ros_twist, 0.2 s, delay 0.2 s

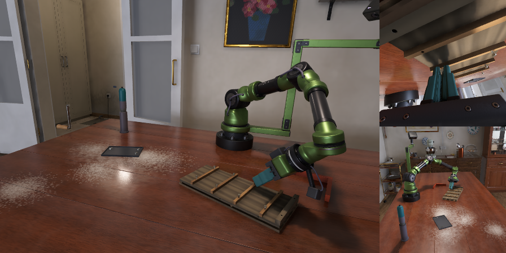R 399 129 47, -31 -62 -72, 84 -54 10, 6. Camera 1030 119 371, -91 -30 -27, -32 95 3

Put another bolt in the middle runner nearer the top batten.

twist: {linear: {x: -0.001, y: -0.001, z: -0.013}, angular: {x: 0.00, y: 0.00, z: 0.00}}
gripper: {position: 0.000}
